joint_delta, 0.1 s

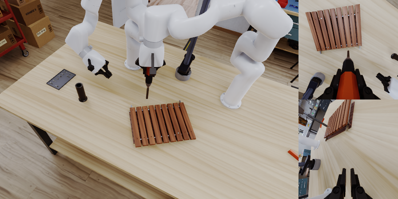R joints -23 3 -22 150 39 76 -103, 296 -379 87, 3 82 -58, 52 -50 -69, 10. L joints 37 8 20 97 -3 75 -94, 355 -97 288, 0 0 -100, 48 -88 0, 31. Camera 958 134 887, -59 -21 -78, -42 90 8

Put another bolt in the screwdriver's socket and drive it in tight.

R488471478491436466731500 L461435476571523496453469
